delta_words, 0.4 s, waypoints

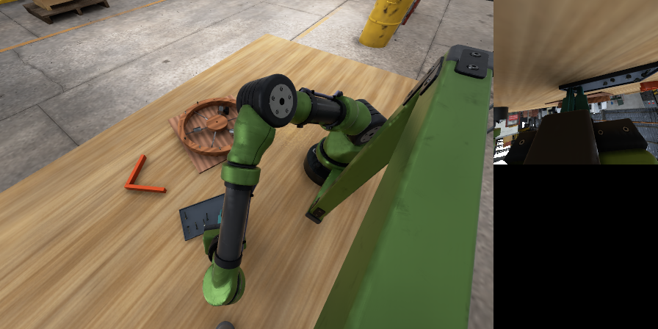R -62 512 161, -11 65 75, -99 0 -14, 6. Camera 534, 0 83 55, 100 0 0

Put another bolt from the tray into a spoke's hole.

R left 1 up 9 away 3 tipaway 0 close 3
